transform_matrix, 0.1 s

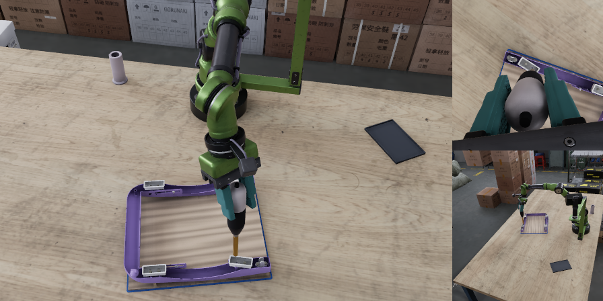R 552 149 240, 22 22 -95, 72 -70 0, 37. Camera 1114 230 961, -69 -13 -71, -18 98 0
matrix: 0.664 0.715 0.217 0.552 0.681 -0.699 0.218 0.149 0.308 0.003 -0.951 0.240; gripper: 0.037

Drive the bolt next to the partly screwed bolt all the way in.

matrix: 0.664 0.715 0.218 0.553 0.681 -0.699 0.218 0.149 0.308 0.004 -0.951 0.238; gripper: 0.000
